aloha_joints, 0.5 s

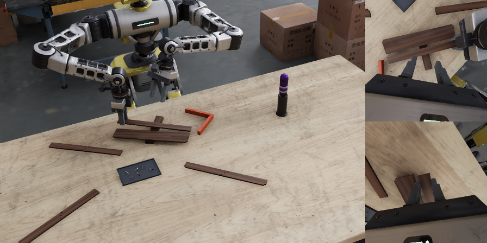R joints 99 51 -119 123 83 -71 14, 345 -201 47, -3 -4 -100, -85 53 0, 28. L joints 81 19 -80 108 76 -78 30, 399 -59 150, 15 -35 -92, -85 -52 6, 46. Torso joints 346. Base. Camera 1894 -436 1139, -77 24 -59, 35 93 -7
[1.410, 0.325, -1.392, 1.878, 1.320, -1.369, 0.520, 0.42, 1.729, 0.887, -2.074, 2.152, 1.456, -1.247, 0.250, 0.25, 0.346, 0.000, 0.000, 0.000]

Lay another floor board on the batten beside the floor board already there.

[1.446, 0.244, -1.427, 1.820, 1.325, -1.438, 0.516, 0.42, 1.715, 0.890, -2.076, 2.114, 1.452, -1.234, 0.212, 0.13, 0.346, 0.000, 0.000, 0.000]
